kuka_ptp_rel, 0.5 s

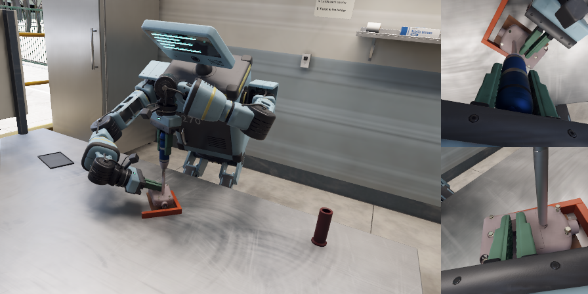R joints 93 15 -69 58 -52 89 -95, 498 11 52, -59 72 -37, 77 64 1, 7. L joints 122 14 -72 86 89 -107 -138, 524 35 211, 1 -1 -100, -49 -87 0, 33. Torso joints 344. Base. Camera 1410 498 603, -90 -28 -35, -33 94 10

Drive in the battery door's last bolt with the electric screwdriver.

R: PTP_REL {A1 0.02, A2 -0.03, A3 0.00, A4 -0.08, A5 0.01, A6 0.04, A7 -0.03}
R: GRIP(0.1)
L: PTP_REL {A1 -0.38, A2 0.09, A3 -0.16, A4 0.32, A5 -0.26, A6 0.26, A7 0.13}
L: GRIP(0.1)
